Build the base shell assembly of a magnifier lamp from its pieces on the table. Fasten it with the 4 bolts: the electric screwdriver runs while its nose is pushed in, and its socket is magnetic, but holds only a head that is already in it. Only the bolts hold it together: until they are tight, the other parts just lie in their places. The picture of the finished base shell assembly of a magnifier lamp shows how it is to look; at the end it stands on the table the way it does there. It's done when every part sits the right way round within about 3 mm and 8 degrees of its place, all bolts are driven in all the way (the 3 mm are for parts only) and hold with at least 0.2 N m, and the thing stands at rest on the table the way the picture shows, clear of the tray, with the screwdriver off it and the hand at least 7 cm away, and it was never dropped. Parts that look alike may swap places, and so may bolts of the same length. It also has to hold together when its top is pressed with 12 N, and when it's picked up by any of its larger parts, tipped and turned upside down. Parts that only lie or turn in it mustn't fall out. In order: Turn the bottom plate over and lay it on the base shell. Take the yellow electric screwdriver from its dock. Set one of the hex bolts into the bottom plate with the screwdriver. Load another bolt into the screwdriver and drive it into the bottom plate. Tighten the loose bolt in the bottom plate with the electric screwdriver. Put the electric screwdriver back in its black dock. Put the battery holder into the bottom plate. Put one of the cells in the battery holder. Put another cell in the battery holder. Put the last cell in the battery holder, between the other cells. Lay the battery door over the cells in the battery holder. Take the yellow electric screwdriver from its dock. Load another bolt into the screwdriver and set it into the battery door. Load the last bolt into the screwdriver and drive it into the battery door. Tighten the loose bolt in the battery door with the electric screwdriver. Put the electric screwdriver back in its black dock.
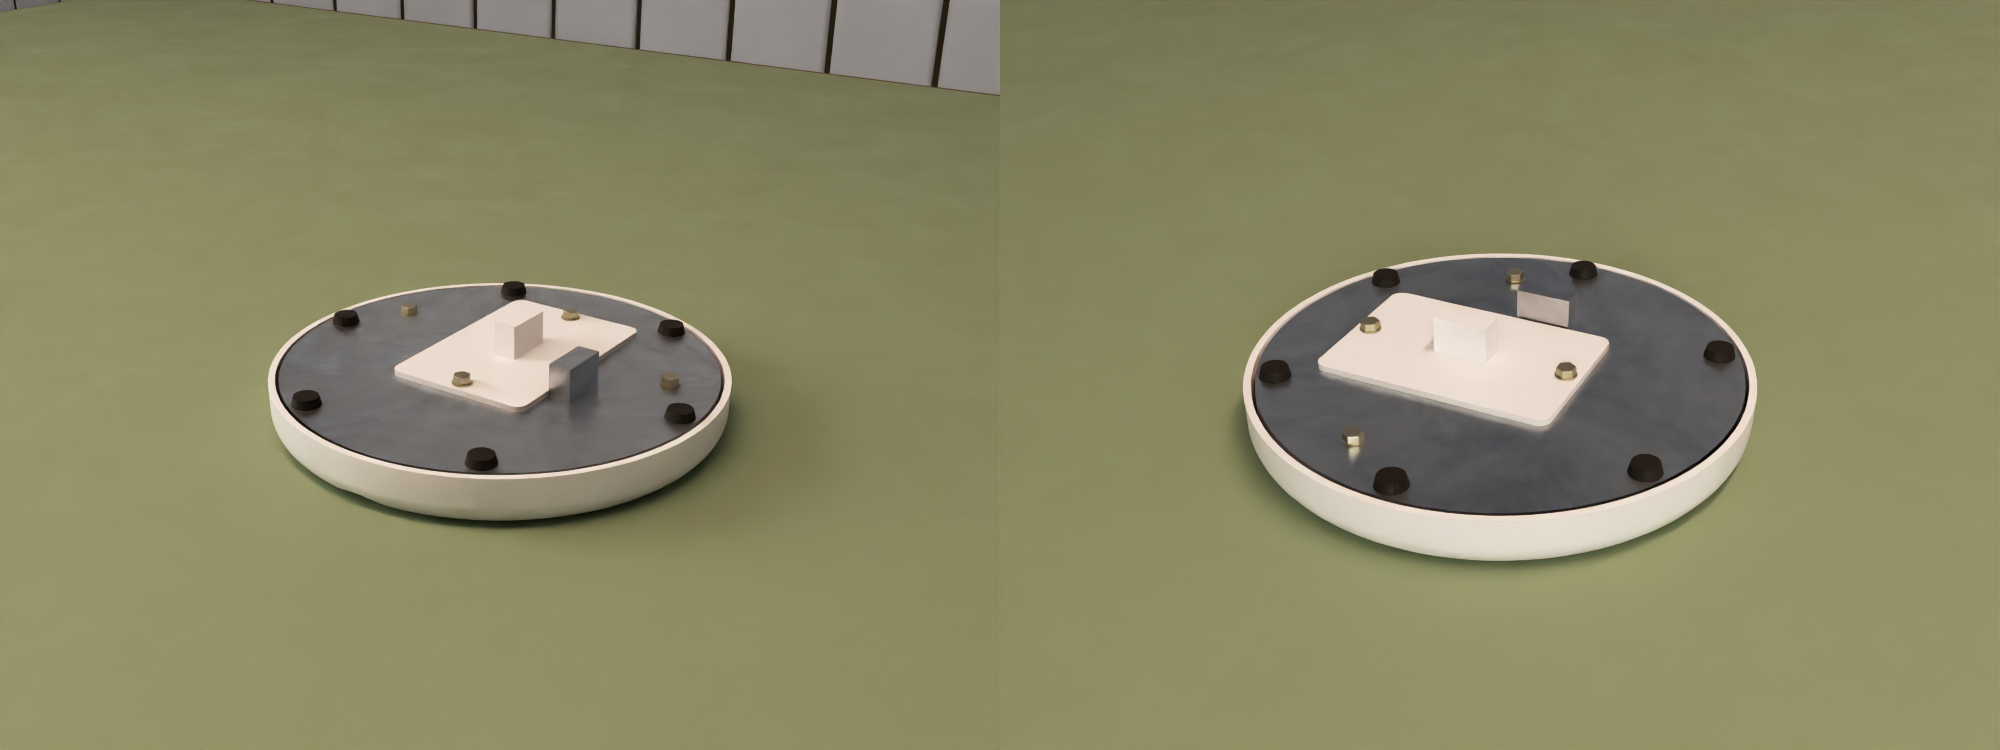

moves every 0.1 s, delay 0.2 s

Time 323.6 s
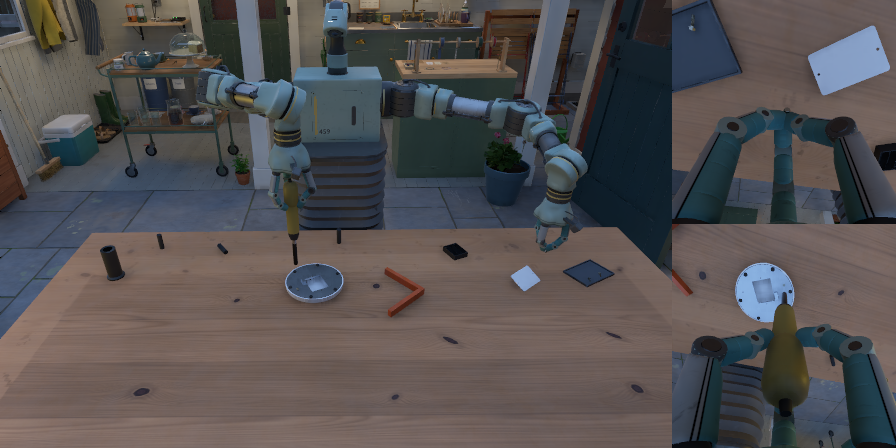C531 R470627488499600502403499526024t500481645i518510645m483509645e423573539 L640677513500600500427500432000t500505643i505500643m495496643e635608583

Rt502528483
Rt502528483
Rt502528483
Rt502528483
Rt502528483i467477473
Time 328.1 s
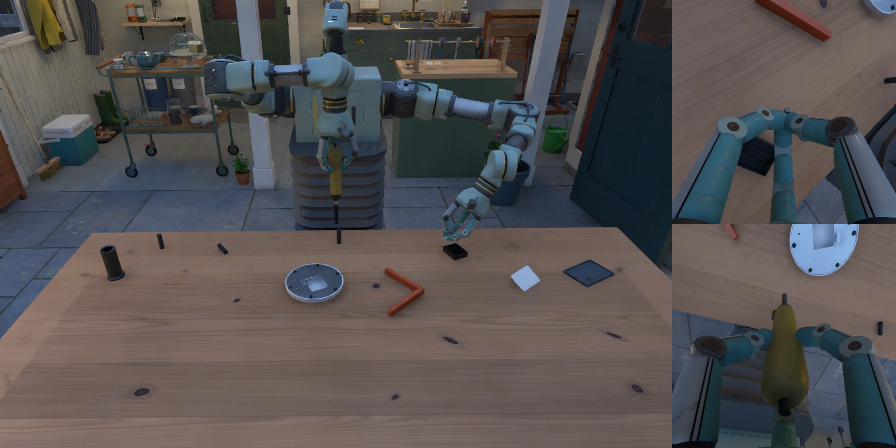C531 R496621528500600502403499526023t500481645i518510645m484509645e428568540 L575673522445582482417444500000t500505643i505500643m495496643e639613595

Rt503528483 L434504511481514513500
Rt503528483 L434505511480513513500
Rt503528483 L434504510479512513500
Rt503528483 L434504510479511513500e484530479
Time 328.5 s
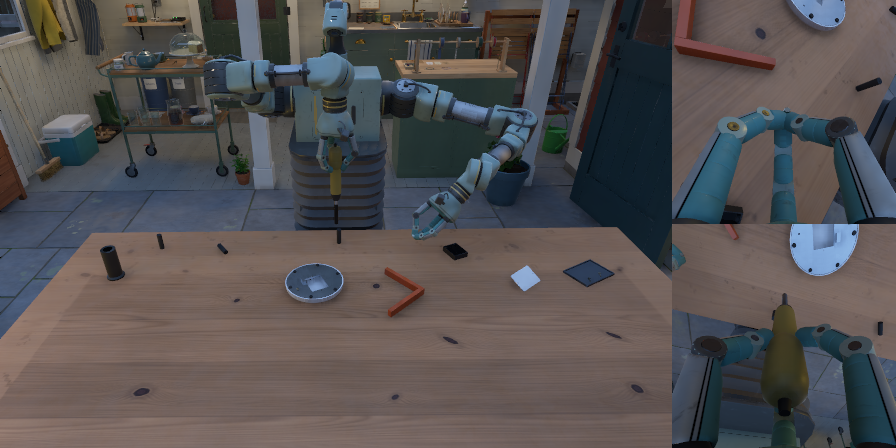C531 R496621528500600502403499526023t500481645i518510645m484509645e428568540 L551674525429566476430435529000t500505643i505500643m495496643e637618592

Rt503528483 L435504510478511512500
Rt503528483 L436504510478510511500
Rt503528483 L437503509479508511500
Rt503528483 L440501506482506510500
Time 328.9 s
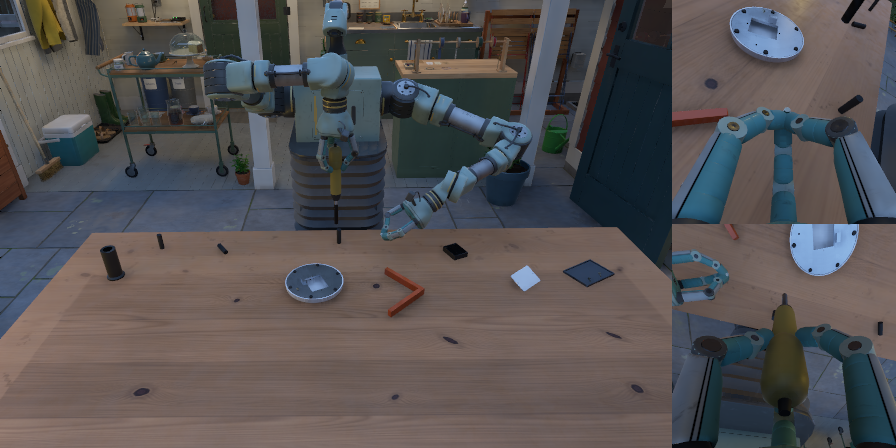C531 R496621528500600502403499526023t500481645i518510645m484509645e428568540 L529676528417549473445436553000t500505643i505500643m495496643e633627586

Rt503528483 L445500503486504508500
Rt503528483 L453499499490503505500
Rt503528483 L461500496
Rt503528483 L470499495
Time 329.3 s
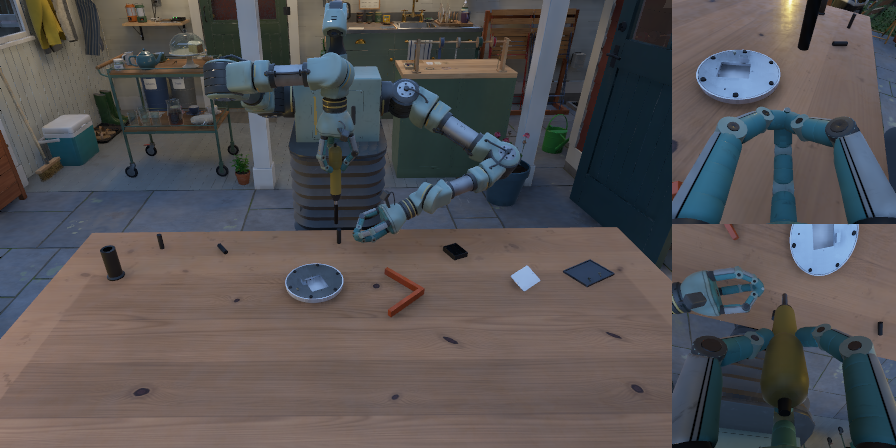C531 R496621528500600502403499526023t500481645i518510645m484509645e428568540 L512676529411535471455442568000t500505643i505500643m495496643e624641580

Rt503528483 L479499496
Rt503528483 L488499498
Rt503528483
Rt503528483
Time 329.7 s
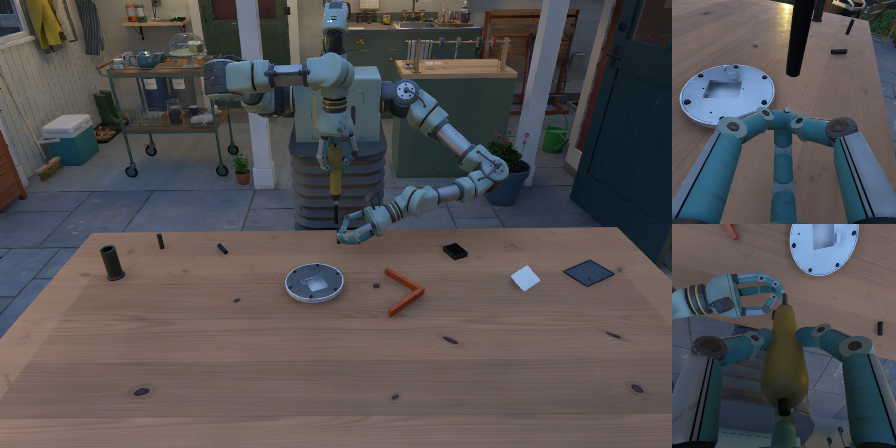C531 R496621528500600502403499526023t500481645i518510645m484509645e428568540 L500677528410532470457445571000t500505643i505500643m495496643e616651576

Rt503528483
Rt503528483
Rt503528483
Rt503528483
Rt503528483
Rt503528483
Rt503528483
Rt503528483
Rt503528483
Rt503528483
Rt503528483
Rt503528483
Rt503528483
Rt503528483
Rt503528483
Rt503528483
Rt503528483
Rt503528483
Rt503528483
Rt503528483m527484481
Rt503528483
Rt503528483
Rt503528483
Rt503528483
Rt503528483
Rt503528483
Rt503528483
Rt503528483
Rt503529483
Rt503529483
Rt503528483
Rt503528483i466478473
Rt503529483
Rt503529482i466477472
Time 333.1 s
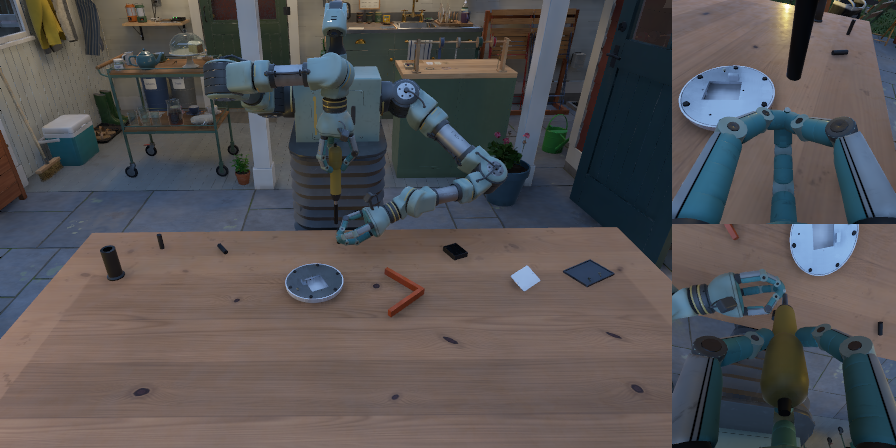C531 R496621528500600502403499526023t500481645i518510645m484509645e428568540 L499677527410532470457445571000t500505643i505500643m495496643e615652576

Rt503529483
Rt503529483
Rt503529482
Rt503529482
Rt503529482
Rt503529482
Rt503529482
Rt503529482
Rt503529482
Rt503529482
Rt503529482
Rt503529482
Rt503529482
Rt503529482
Rt503529482
Rt503529482
Rt503529482
Rt503529482
Rt503529482
Rt503529482
Rt503529482
Rt503529482
R499501501t503529482
R499505501t503529482
R499510502t503529482
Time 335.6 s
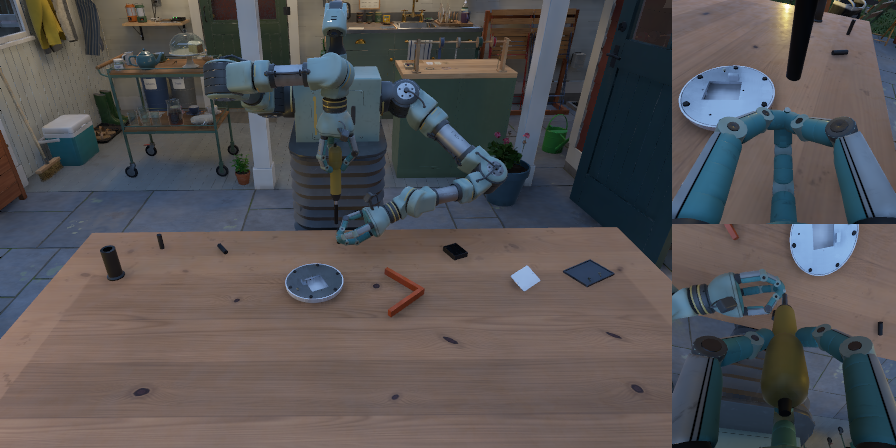C531 R496621528500600502403499526023t500481645i518510645m483509645e428568540 L499677527410532470457445571000t500505643i505500643m495496643e615652576

R499513502t503529482
R499514502t503529482
R499514502t503529482
R498513502t503529482
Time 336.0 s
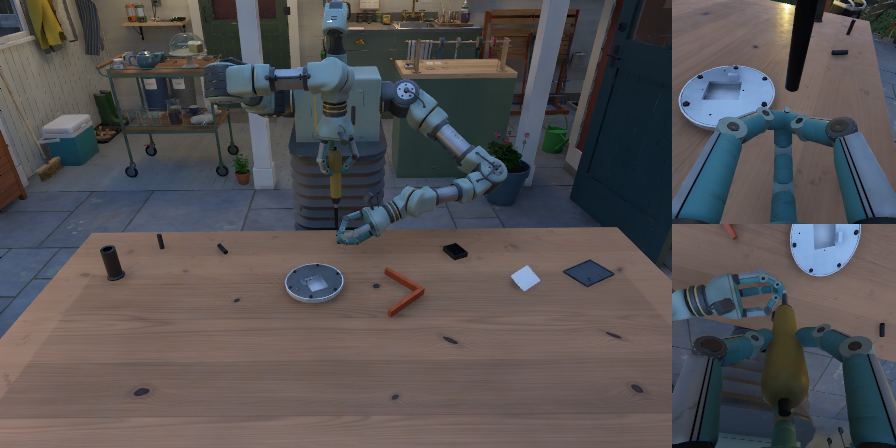C531 R496624528500600502403499526023t500481645i518510645m483509645e428570539 L499677527410532470457445571000t500505643i505500643m495496643e615652576

R498509502t503529482
R498505501t503529482
R499501501t503529482
Rt503529482
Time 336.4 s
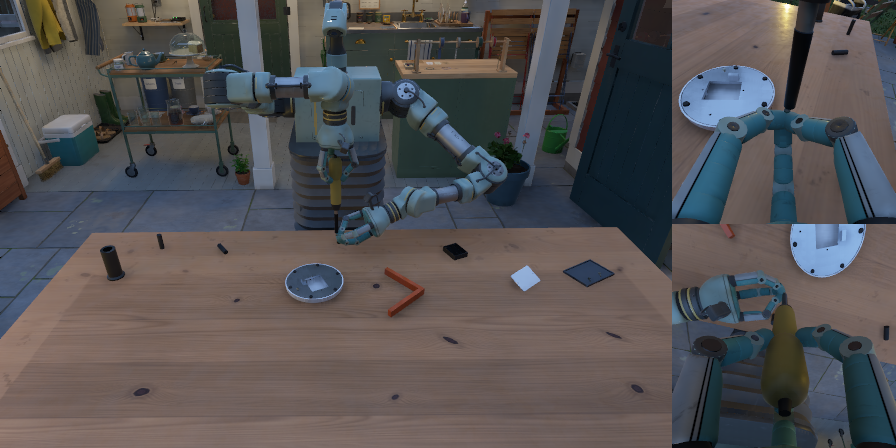C531 R496629528500600502403499526023t500481645i518510645m483509645e427573538 L499677527410532470457445571000t500505643i505500643m495496643e615652576

Rt503529482 L499498501
Rt503529482
Rt503529482
Rt503529482
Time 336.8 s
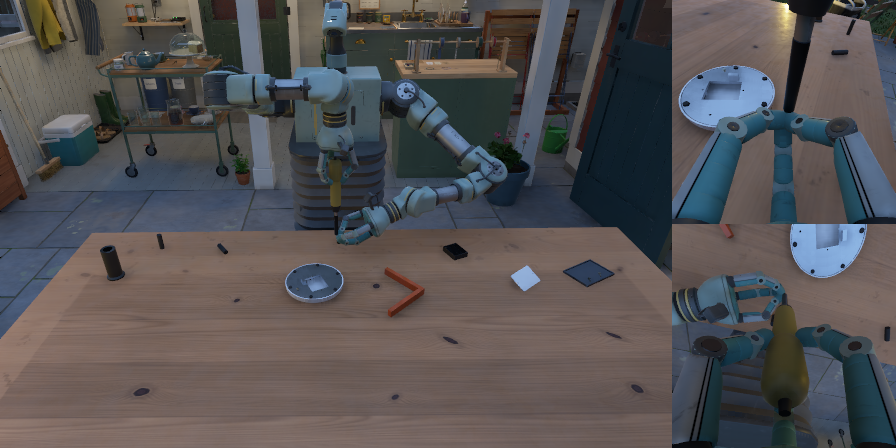C531 R496630528500600502403499526023t500481645i518510645m483509645e427573538 L499677527410532470457444571000t500505643i505500643m495496643e615652576

Rt503529482
Rt503529482
Rt503529482
Rt503529482
Rt503529482
Rt503529482
Rt503529482
Rt503529482
Rt503529482
Rt503529482
Rt503529482
R500497501t503529482m527484482
Rt503529482
Rt503529482
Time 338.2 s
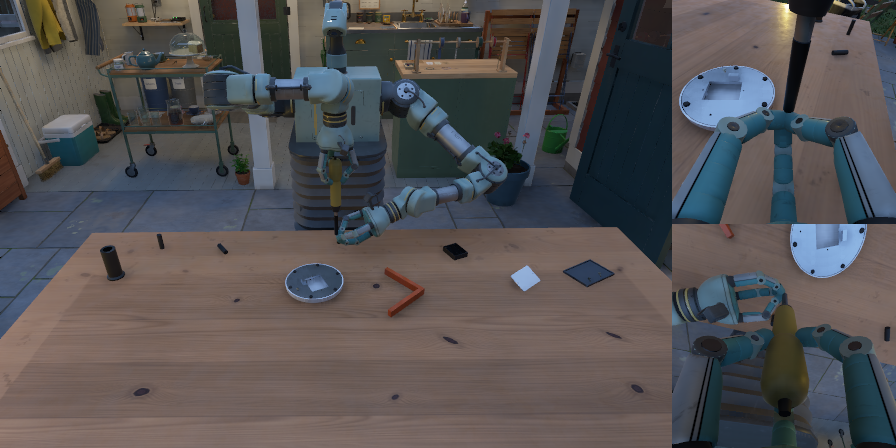C531 R496630528500600502403499526023t500481645i518510645m483509645e427573538 L499677527410532470457445571000t500505643i505500643m495496643e615651576

R499497501t502529482
Rt502529482m527484481
Rt502529482
Rt502529482
Rt502529482
Rt502529482
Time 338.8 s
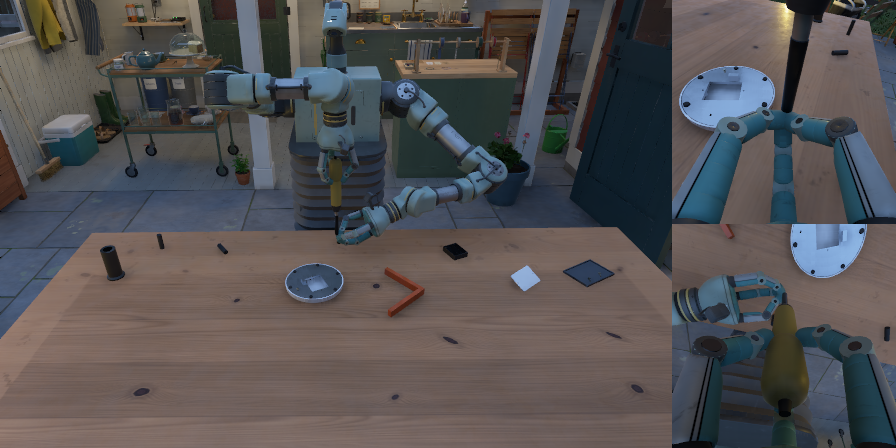C531 R496630528500600502403499526023t500481645i518510645m483509645e427573538 L499677527410532470457445571000t500505643i505500643m495496643e615651576

Rt502529482
Rt502529482
Rt502529482
Rt502529482
Rt502529482
Rt502529482
Rt502529482
Rt502529482
R499498501t502529482
R499500501t502529482
R499501501t502529482
Rt502529482
R499500501500504500500t502529482
R499499502500516500500t502529482e500508497
R499499502500529500500t502529482
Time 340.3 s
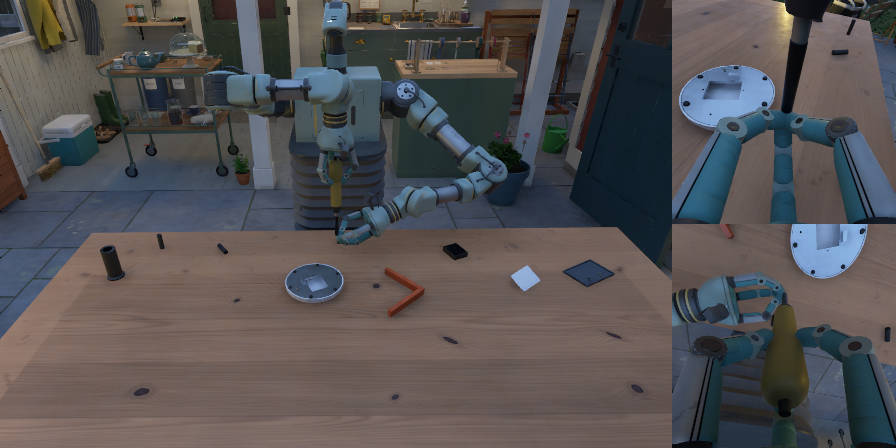C531 R496630527500600502403500526023t500481645i518510645m483509645e427574537 L499677527410532470457444571000t500505643i505500643m495496643e615651576

R499499501500540500500t502529482
R499499501500544500500t502529482
R500499501500546500500t502529482
R500499501500546500500t502529482
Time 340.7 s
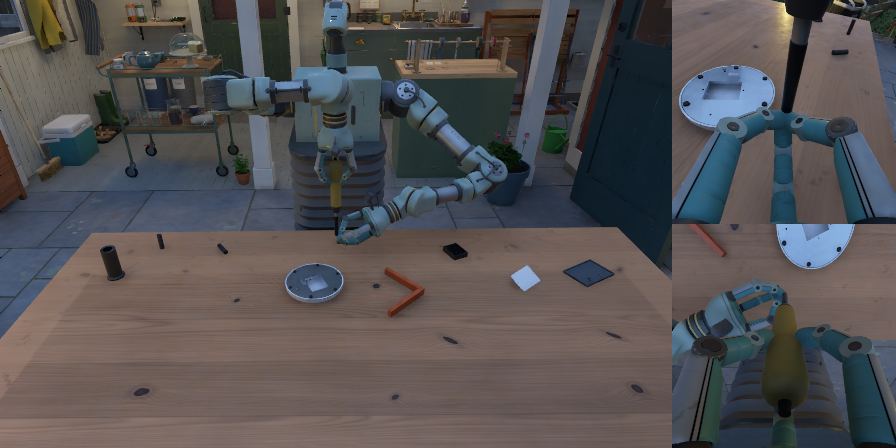C531 R496630528500600502413499550023t500481645i518510645m483509645e427576537 L499677527410532470457445571000t500505643i505500643m495496643e615651576

R500498501500547500500t502529482
R500498501500542500500t502529482
R499498501500529500500t502529482
R499498501500510500500t502529482
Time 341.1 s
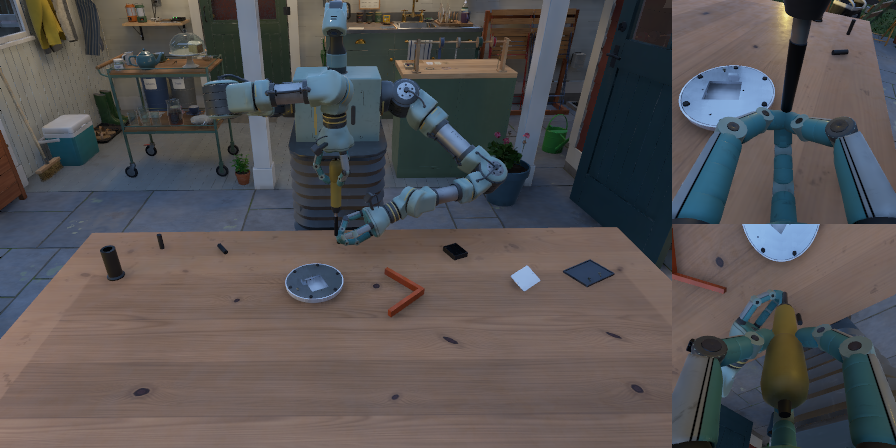C531 R497631528502600502457499590023t500481645i518510645m483509645e427578536 L499677527410532470457445571000t500505643i505500643m495496643e615651576

R499499501500487500500t502529482 L499499502
R499499502500469500500t502529482
R499498502499458500500t502529482
R499497502499454500500t502529482m527485482
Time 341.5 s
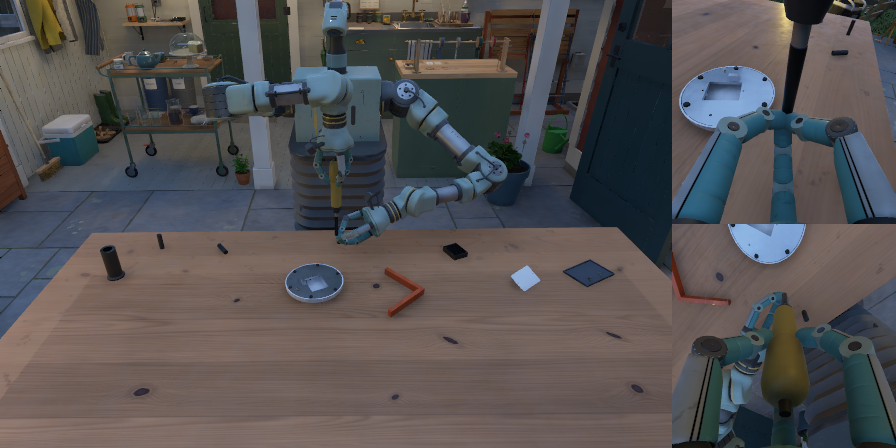C531 R497631527502600502465499594023t500481645i518511645m483509645e427579536 L499677527410532470457445571000t500505643i505500643m496496643e615651576

R498497502500453500500t502529482
R498498502500454500500t502529482i467476472
R498498502500455500500t502529482
R498498502500461500500t502529482
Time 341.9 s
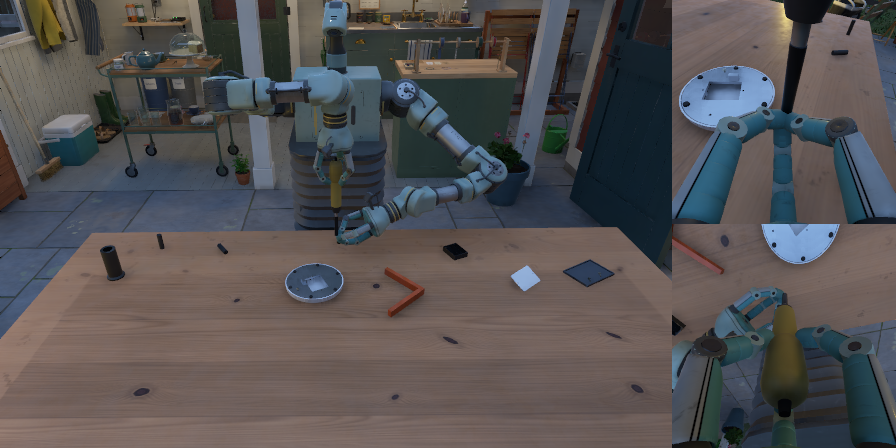C531 R497631528501600502423499564023t500481645i518511645m483509645e427576536 L499677527410532470457445571000t500505643i505500643m496496643e615651576

R499497502500474500500t502529482
R499496501500487500500t502529482
R499495501t502529482
R499494501t502529482
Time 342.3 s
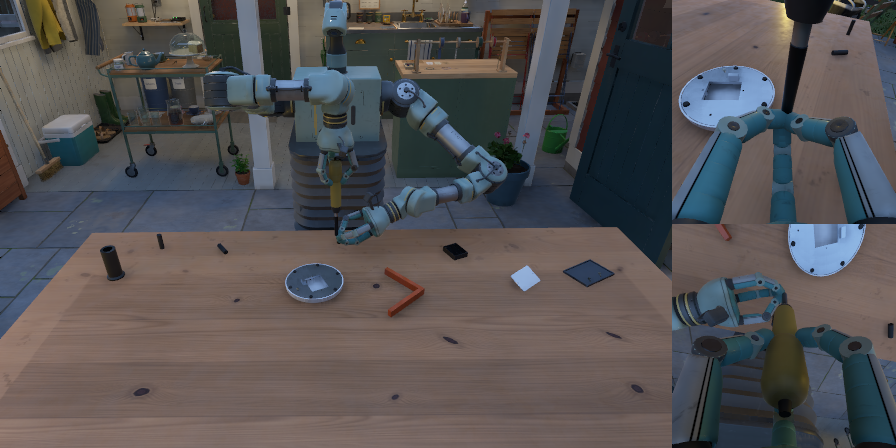C531 R496631528500600502404499528023t500481645i518510645m483509645e427574537 L499677527410532470457445571000t500505643i505501643m496496643e615651576

Rt502529482
Rt502529482i467477473
Rt502529482
Rt502529482
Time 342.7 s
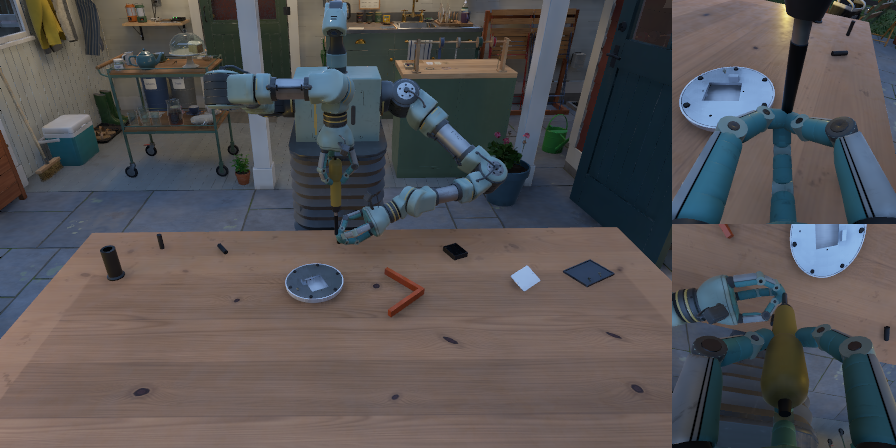C531 R496630528500600502404499526023t500481645i518510645m483509645e428573538 L499676527410531470457445571000t500505643i506501643m497496643e615651576

Rt502529482i467476472
Rt502529482
Rt502529482
Rt502529482i467477473
Rt502529482
Rt502529482
Rt502529482i467476472
Rt502529482
Rt502529482i467477473
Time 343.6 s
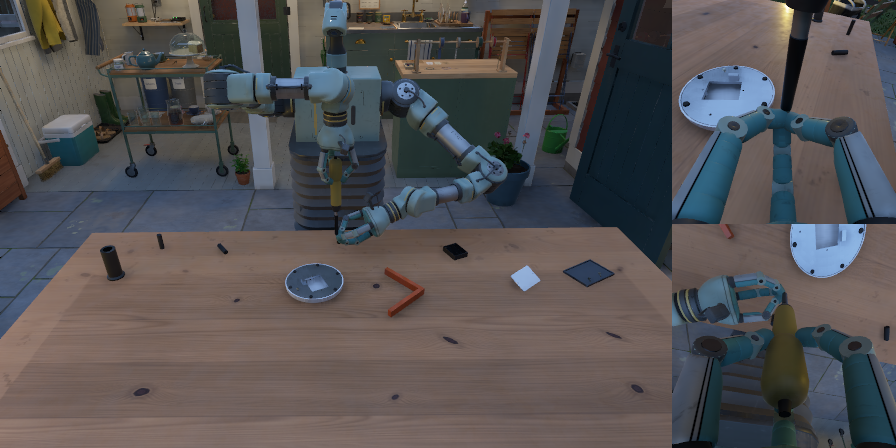C531 R496630528500600502404499526023t500481645i518510645m483509645e428573538 L499677527410532470457444571000t500505643i506501643m497496643e615651576

Rt502529482
Rt502529482
Rt502529482
Rt502529482
Rt502529482
Rt502529482
Rt502529482
Rt502529482
Rt502529482
Rt502529482
Rt502529482
Rt502529482
Rt502529482
Rt502529482 Lm527518473
Rt502529482 Lt500486490i479508483m519513482
Rt502529482 Lt500503499i497498497m501503497
Rt502529482 Lt500515503i511490503m487495503
Rt502529482 Lt500515504i513489504m486494504
Rt502529482 Li511490504
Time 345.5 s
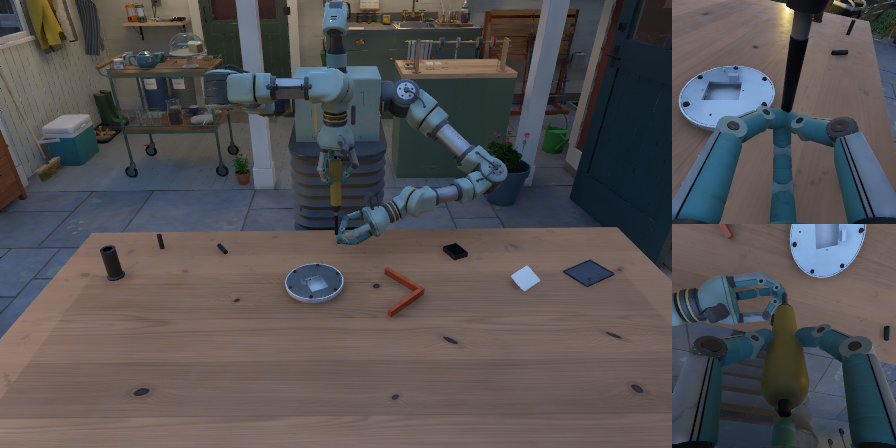C531 R496630528500600502404499526023t500481645i518510645m483509645e428573538 L499677527410532470457445571000t500506643i506501643m496496643e615651576

Rt502529482
Rt502529482
Rt502529482 Lt500501500
R499497501t502529482 L502499503
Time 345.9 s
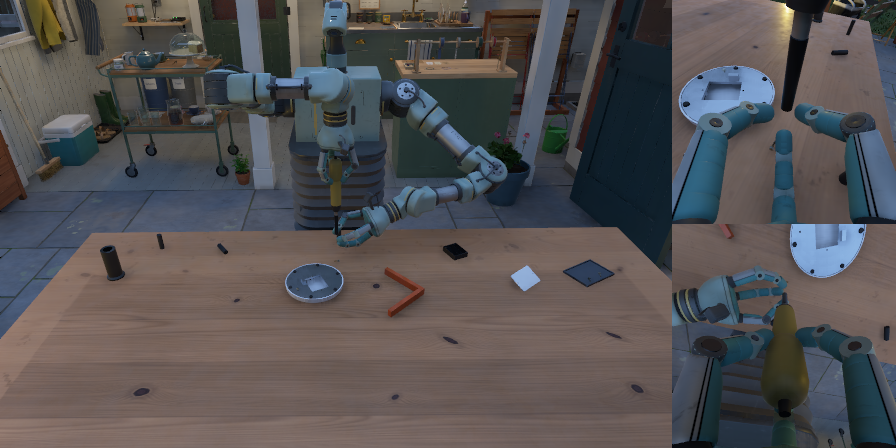C531 R496630528500600502404499526023t500481645i518510645m483509645e428573538 L499677527410532470457445571024t500521646i517490646m483490647e615651576

Rt502529482 L507498504499500500500
R499497499t502529482 L514498504498500500500
R498497496t502529482 L518496503496501500500t500502500i502499500m497498500
R498498491t502529482 L516495499495502501500
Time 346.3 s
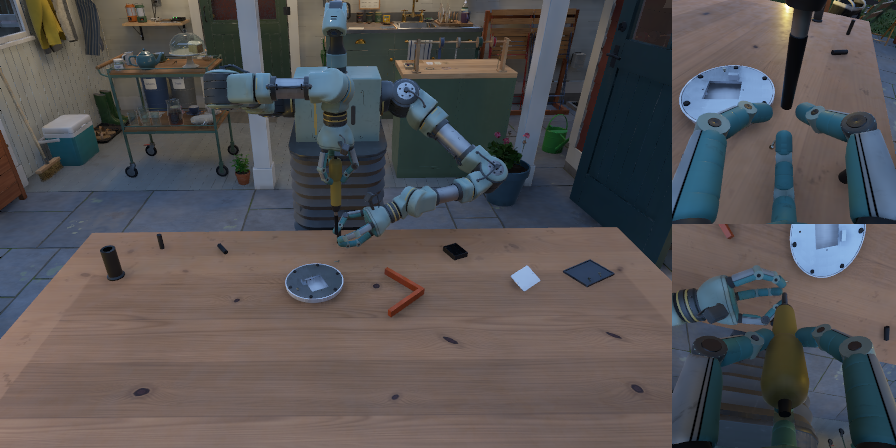C531 R496630528500600502404499526023t500481645i518510645m483509645e428573538 L500677528410532470457445571027t500522647i518489646m482490647e616651577

R498500487t502529482 L510493494493502501500i502499500
R498502484t502529482 L506493491492502502500e503457471
R498505479t502529482 L505491486489502502500t500504500i504498500m497498500e498448463
R498508469500499499500t502529482 L507488479484502502500e494445461
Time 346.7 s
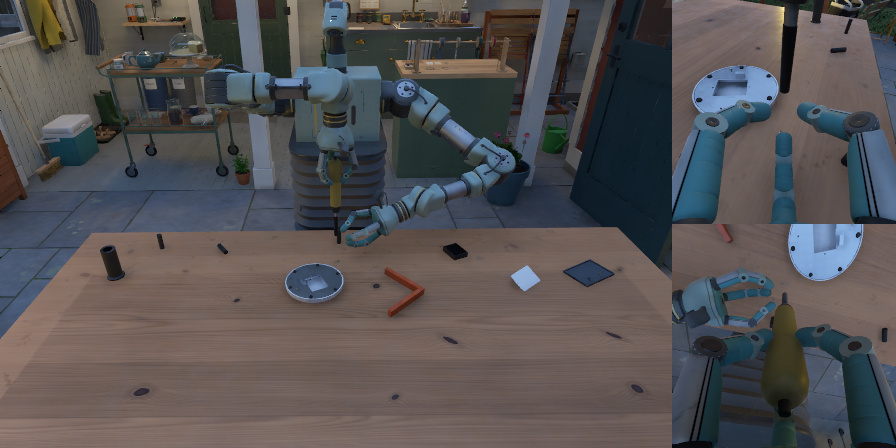C531 R496630525500600502404499526023t500481645i518510645m483509645e428573538 L506675527409529470459448575031t500523647i520488646m480488647e620643576

R498510460t502529482 L507484473480503503500t500506500i505497500m495497500
R498512454t502529482 L505483471477503503500i504498500
R497513455t502529482 L504483469477503503500t500506500i505497500m495497500
R497515461t502529482 L504483469477502503500t500504500
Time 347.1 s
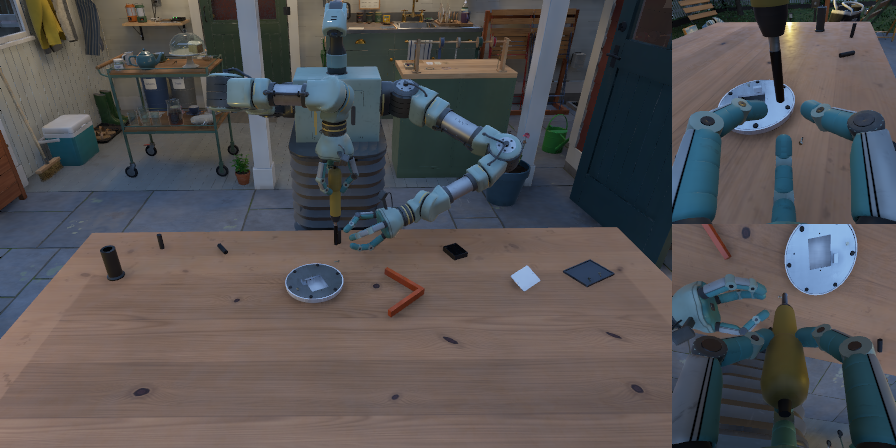C531 R496632517500600502403499526023t500481645i518510645m483509645e429575537 L508673522408523468461457582038t500527647i523487646m477487647e619627565

R497516471t502529482 L504483469477502503500t500506500i506497500m494497500
R498516483t502529482 L504484471478501503500
R499514492t502529482i467477472 L503485474481501503500
R499510498t502529482e503514497 L502488480486500502500
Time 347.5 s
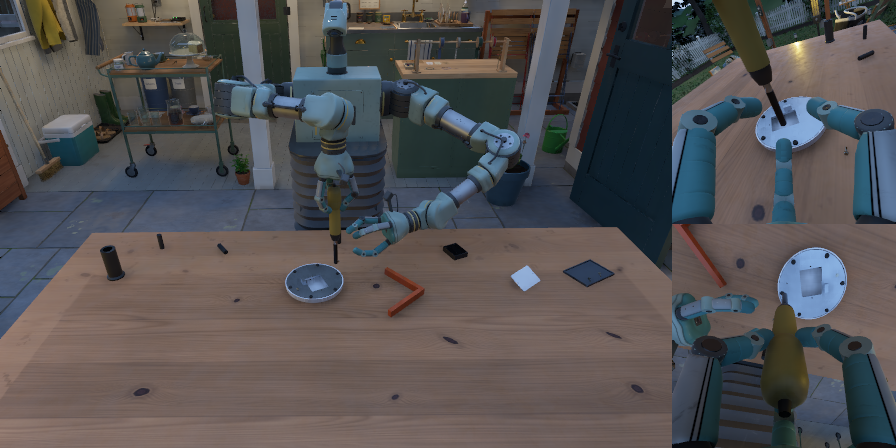C531 R495638501500600503403500526023t500481645i518510645m483509645e434578535 L510666510406509467465482592051t500534647i529483646m471483647e616624560

R499505500t502529482 L501491487491500502500
Rt502529482
Rt502529482
R499498502t502529482
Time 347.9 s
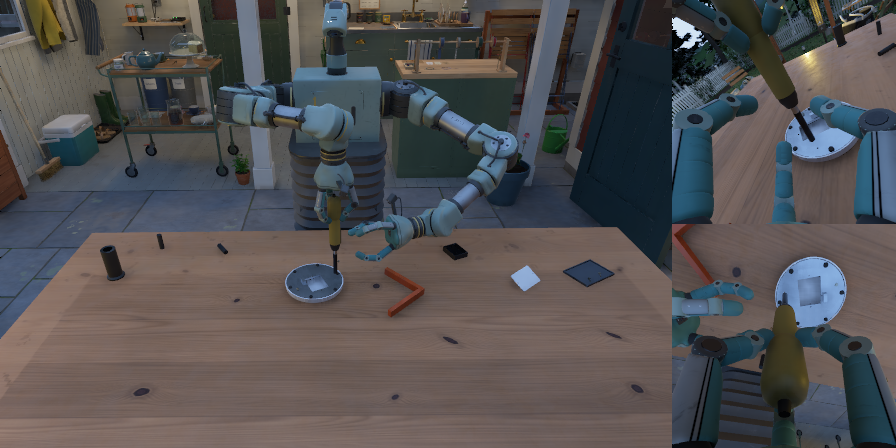C531 R495642499500600502403500525023t500481645i518510645m483509645e435583534 L511663502406501467467497594058t500537647i532482646m468482647e614625558

R499498502t502529482
Rt502529482
Rt502529482
Rt502529482
Rt502529482
Rt502529482
Rt502529482m527485481
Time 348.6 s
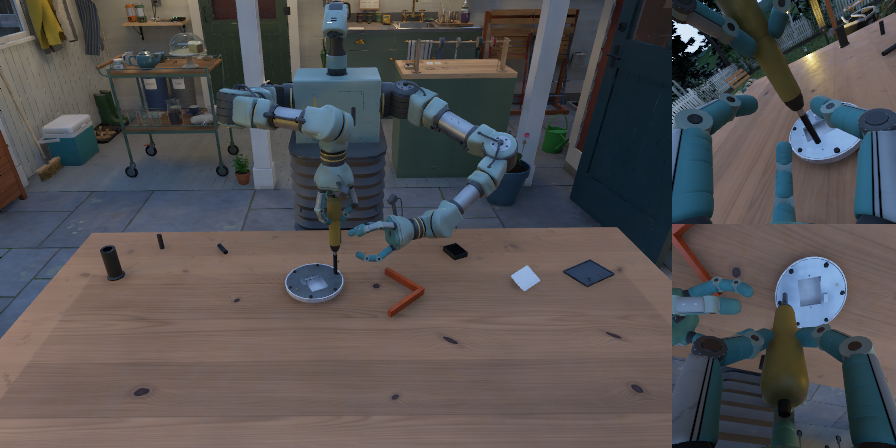C531 R495643499500600502403500526023t500481645i518510645m483509645e435583534 L511662501406500466466499594058t500537647i532482646m468482647e614625558

Rt502529482
Rt502529482
Rt502529482i467477473
Rt502529482
Rt502529482
Rt502529482
Rt502529482
Rt502529482
Rt502529482
Rt502529482
Rt502529482
Rt502529482
Rt502529482
Rt502529482
Rt502529482
Rt502529482
Rt502529482
Rt502529482
Rt502529482
Rt502529482
Rt502529482
Rt502529482
Rt502529482m527484481
Rt502529482
Rt502529482
Rt502529482i467477472
Rt502529482
Rt502529482
Rt502529482
Rt502529482
Rt502529482
Rt502529482
Rt502529482
Rt502529482
Rt502529482
Rt502529482
Rt502529482
Rt502529482
Rt502529482
Rt502529482
Rt502529482
Rt502529482
Rt502529482
Rt502529482
Rt502529482
Rt502529482
Rt502529482
Rt502529482
Rt502529482
Rt502529482
Rt502529482
Rt502529482
Rt502529482
Rt502529482
Rt502529482
Rt502529482
Rt502529482
Rt502529482
Rt502529482
Rt502529482
Rt502529482
Rt502529482
Rt502529482
Rt502529482
Rt502529482
Rt502529482
Rt502529482
Rt502529482
Rt502529482
Rt502529482
Rt502529482
Rt502529482
Rt502529482
Rt502529482
Rt502529482
Rt502529482
Rt502529482
Rt502529482
Rt502529482
Rt502529482
Rt502529482
Rt502529482
Rt502529482
Rt502529482
Rt502529482
Rt502529482
Rt502529482
Rt502529482
Rt502529482
Rt502529482
Rt502529482
Rt502529482
Rt502529482
Rt502529482
Rt502529482
Rt502529482
Rt502529482
Rt502529482
Rt502529482
Rt502529482
Rt502529482
Rt502529482
Rt502529482
Rt502529482
Rt502529482
Rt502529482
Rt502529482
Rt502529482
Rt502529482
Rt502529482
Rt502529482
Rt502529482
Rt502529482
Rt502529482
Rt502529482
Rt502529482
Rt502529482
Rt502529482
Rt502529482
Rt502529482
Rt502529482
Rt502529482
Rt502529482
Rt502529482
Rt502529482
Rt502529482
Rt502529482
Rt502529482
Rt502529482
Rt502529482
Rt502529482
Rt502529482
Rt502529482
Rt502529482
Rt502529482
Rt502529482
Rt502529482
Rt502529482
Rt502529482
Rt502529482
Rt502529482
Rt502529482
Rt502529482
Rt502529482
Rt502529482
Rt502529482
Rt502529482
Rt502529482
Rt502529482
Rt502529482
Rt502529482
Rt502529482
Rt502529482
Rt502529482
Rt502529482
Rt502529482
Rt502529482i467476473
Rt502529482
Rt502529482
Rt502529482
Rt502529482
Rt502529482
Rt502529482
Rt502529482
Rt502529482
Rt502529482
Rt502529482
Rt502529482
Rt502529482
Rt502529482
Rt502529482
Rt502529482
Rt502529482
Rt502529482
Rt502529482
Rt502529482
Rt502529482
Rt502529482
Rt502529482i467477473
Rt502529482
Rt502529482
Rt502529482
Rt502529482
Rt502529482
Rt502529482
Rt502529482
Rt502529482
Rt502529482
R499494501t502529482 L501498502499499498500
R498489501t502529482 L503499503499498496500
R495479503t502529482 L506499505499496490500
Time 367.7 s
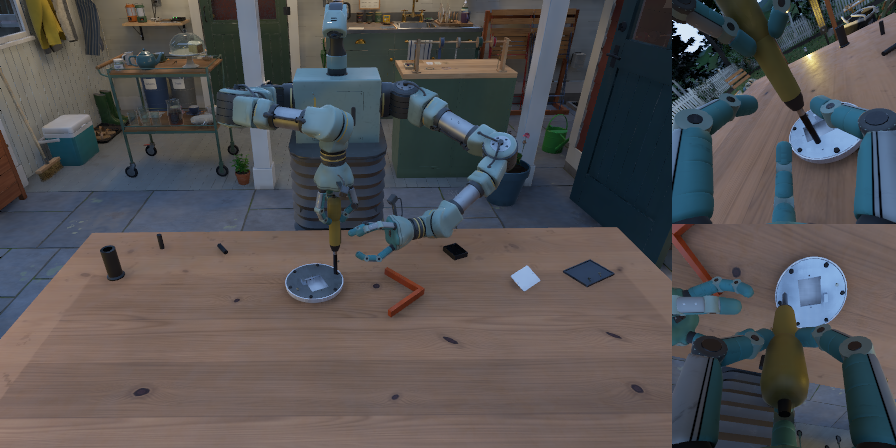C531 R495643499500600502403500526023t500481645i518510645m483509645e435583534 L511662501406500466466499594058t500537647i532482646m468482647e614625558

R490468505t502529482 L508500506499494484500
R486466506t502529482 L508500507499493482500
R485472506t502529482 L505500506499494484500
R485481505t502529482 L502501505499495487500e507507511
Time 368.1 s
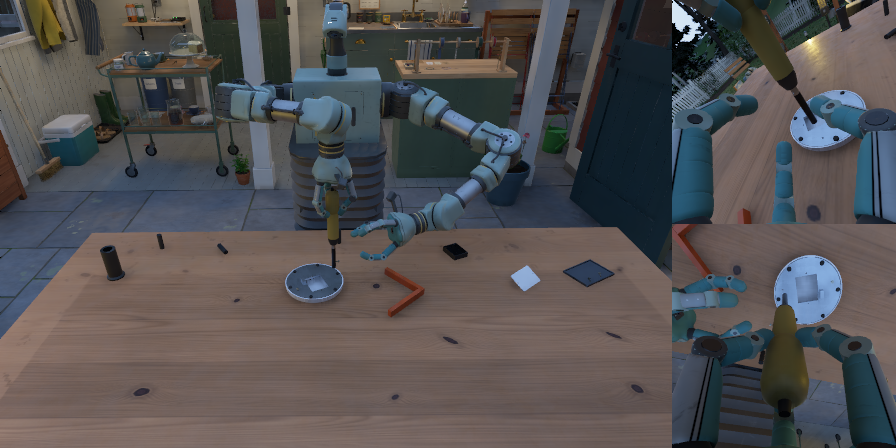C531 R494637499500600502403500526023t500481645i518510645m483509645e434580535 L514663502408510462462505592058t500537647i532482646m468482647e617623560

R486485504t502529482 L499501504499496488500
R487486504t502529482 L498501505499496489500
R487486505t502529482 L499501506500496489500e501541521
R486486506t502529482 L502500505500496489500
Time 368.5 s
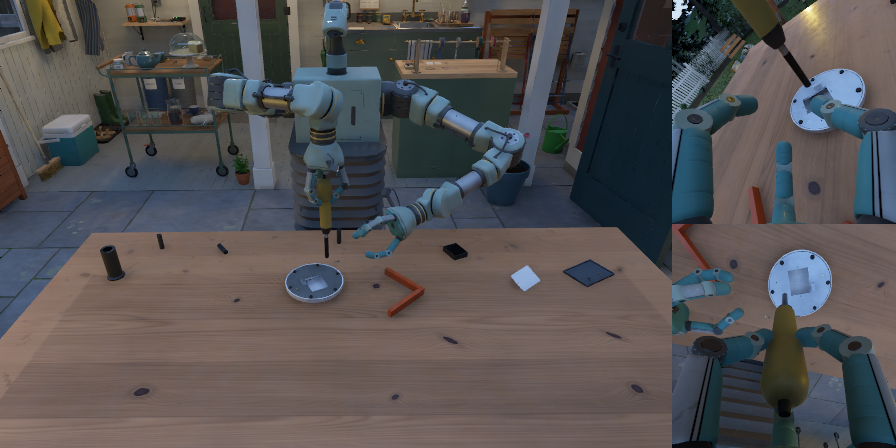C531 R489630500500600502403500525023t500481645i518510645m483509645e430575537 L515664503413524456458512590058t500537647i532482646m468482647e620625565

R475484509t502529482 L503500506501495484500
R458484513t502529481i467476472 L504500506502493476500t500498500i499501500m502501499
R442487517t502529481 L506499508506493470500t500495500i496502500m505503499
R432492520t502529482 L508498509511494467500t500495500i494503500m505503500
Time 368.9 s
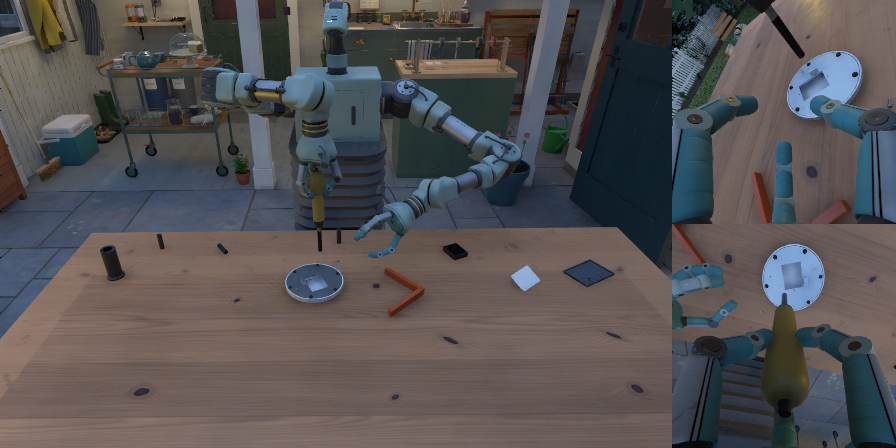C531 R484626502500600502403500525023t500481645i518510645m483509645e426572538 L516665505420537453456518588058t500537647i532482646m468482647e621636571

R429495521t502528483i468477473 L510498511516496467500t500495500i496502500
R429497522t502527484i468477474 L513499513521498467500t500494500i495503500m505503500
R429497523t502528483i467477473 L513499513523499469500t500492500i493504500m507504500
R429497524t502529482 L513499512523500471500t500491497i488507496m513507496
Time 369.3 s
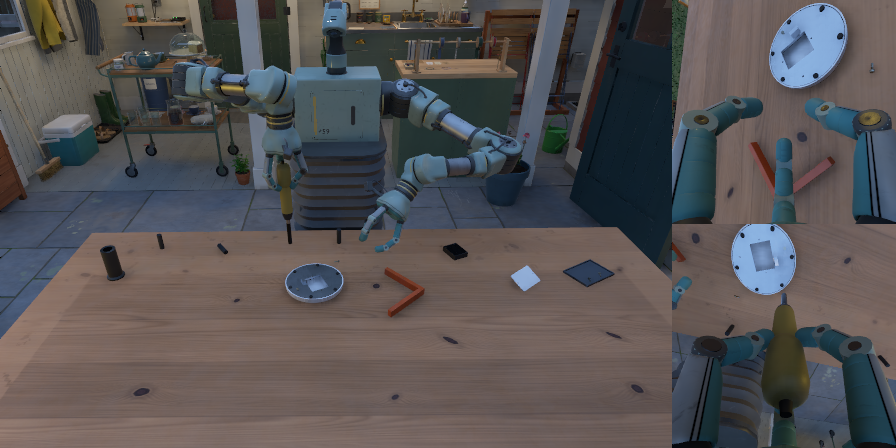C531 R462624508501600502403500526023t500481645i518510645m484509645e406570546 L519666507442568455458523588046t500531647i527484646m473484647e618629564

R431498524t502529482 L510499510519500477500t500480491i474515486m526515486
R434498523t502528483 L507499508514500483500t500471484i465520475m535520475
R447498520t502528483 L504499506508500490500t500476486i472516479
R462498515t502528483 L502499504504500495500t500486493i482509489m518509488
